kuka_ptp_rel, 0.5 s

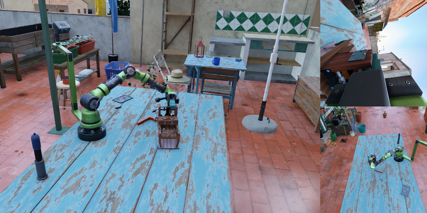R joints -13 62 -35 72 -89 114 -6, 418 -250 194, -52 -86 -1, 2 -2 100, 1. Camera -461 -1364 811, 53 75 -40, 83 -56 4

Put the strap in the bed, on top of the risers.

PTP_REL {A1 -0.15, A2 0.09, A3 -0.16, A4 -0.13, A5 -0.01, A6 0.26, A7 -0.26}
GRIP(16.0)
